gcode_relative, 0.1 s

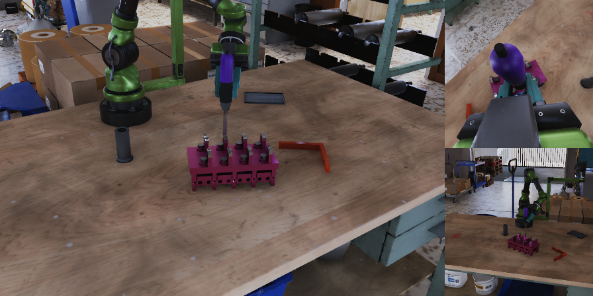R 443 100 224, 55 -47 -69, -64 -77 0, 31. Camera 1270 -463 631, -72 49 -49, 55 84 2

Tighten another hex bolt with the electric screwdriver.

G91 G1 X0.1 Y0.3 Z4.2 A0.0 B0.0 C0.0 S0.0
